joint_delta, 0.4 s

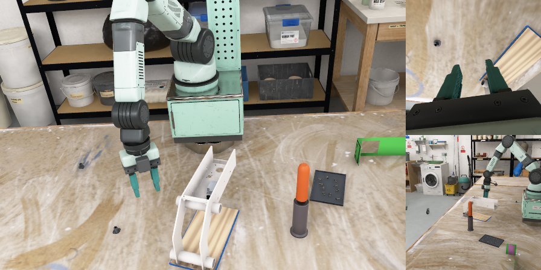R joints 24 40 9 114 -6 22 -36, 439 -152 900, 9 4 -100, -41 91 0, 45. Camera 1247 88 1579, -84 -8 -54, -4 100 -8

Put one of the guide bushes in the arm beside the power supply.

R709603600534535244462500
